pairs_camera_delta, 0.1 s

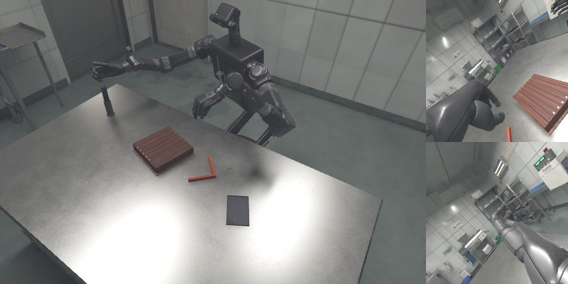R -567 -330 1473, -13 74 -66, -98 -19 -2, 0, tips 65 95 80, 23 81 104, 5 84 111, -13 78 106, -31 69 91. L -62 -115 1279, -29 78 56, 87 -3 50, 5, tips 15 -32 124, 16 -61 125, 6 -43 75, -10 -40 66, -21 -39 59. Base. Camera 1059, 1 -73 -68

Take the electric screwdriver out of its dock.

R: position x=-33 y=-10 z=+12 rotation rx=-4.7 ry=+6.5 rz=-0.4 thumb thumb_x=+0 thumb_y=+0 thumb_z=+0 index index_x=+0 index_y=+0 index_z=+0 middle middle_x=+0 middle_y=+0 middle_z=+0 ring ring_x=+0 ring_y=+0 ring_z=+0 little little_x=+0 little_y=+0 little_z=+0 | L: position x=+0 y=+0 z=+0 grip=-1 thumb thumb_x=+0 thumb_y=+0 thumb_z=+0 index index_x=+0 index_y=+0 index_z=+0 middle middle_x=+0 middle_y=+0 middle_z=-1 ring ring_x=+0 ring_y=+0 ring_z=+0 little little_x=+0 little_y=+0 little_z=+0 | base forward=+0 left=+0 turn_left=+0.0
